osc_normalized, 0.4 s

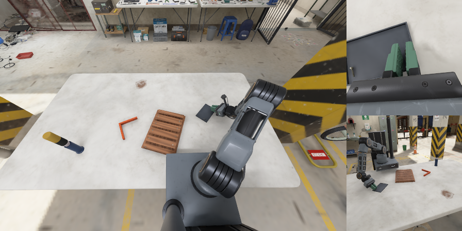R 535 -157 26, 63 56 -54, 66 -75 0, 10. Base. Camera 10 164 733, 55 -2 -83, -3 -100 0

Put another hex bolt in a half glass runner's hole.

[0.000, 0.000, -0.003, 0.000, 0.000, 0.000, 1.00, 0.000, 0.000, 0.000]
